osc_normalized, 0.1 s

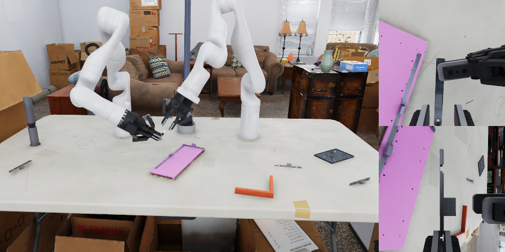R 475 -92 157, -14 84 -52, 0 53 85, 3. L 436 -43 197, 0 -53 -85, 0 -85 53, 26. Camera 1581 91 585, -94 -4 -33, -5 100 0

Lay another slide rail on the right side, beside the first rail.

[0.000, 0.000, 0.000, 0.000, 0.000, 0.000, 1.00, 0.000, -0.004, -0.006, 0.000, 0.000, 0.000, 0.40]
